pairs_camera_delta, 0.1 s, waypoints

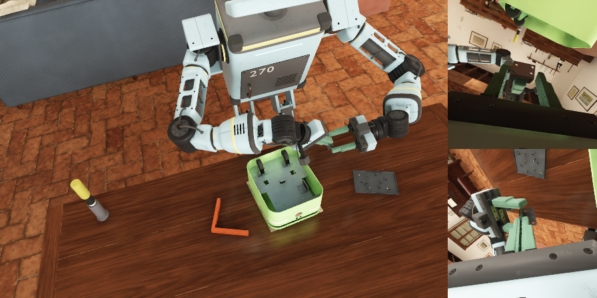R 336 -26 1083, 80 15 58, -57 49 66, 1. L 356 -23 1097, -95 28 12, 19 86 -47, 48. Base. Camera 1862, -13 -63 -77

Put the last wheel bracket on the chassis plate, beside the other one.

R: position x=+0 y=+0 z=+0 rotation rx=+0.0 ry=-0.3 rz=-0.1 grip=-1 | L: position x=+26 y=-5 z=-2 rotation rx=+0.0 ry=+0.1 rz=-0.1 | base forward=+0 left=+0 turn_left=+0.0
